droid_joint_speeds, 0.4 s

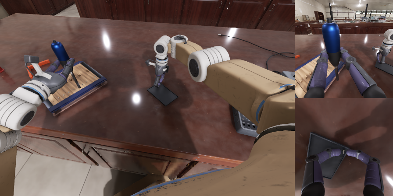R joints 69 13 -1 17 -46 -81 89, 550 -354 5, -1 0 -100, 57 -82 0, 12, tips 0 -15 130, 0 14 130. L joints 32 2 -19 103 -30 -38 121, 576 17 260, 78 -62 -10, -62 -79 3, 24, tips 0 -6 151, 0 -47 156. Torso joints 434. Base. Head -28 50. Camera 97 -37 538, 57 -30 -77, -46 -89 0

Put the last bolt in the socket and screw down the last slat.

[0.00, 0.00, 0.00, 0.00, 0.00, 0.00, 0.00, 0.98, 0.000, 0.012, 0.000, 0.000, -0.013, -0.001, 0.00, 0.00, 0.00, 0.00, 0.00, 0.00, 0.00, 0.93, 0.000, 0.000, 0.000, 0.000, 0.000, 0.000, 0.000, 0.000, 0.000, 0.000, 0.00, 0.00]
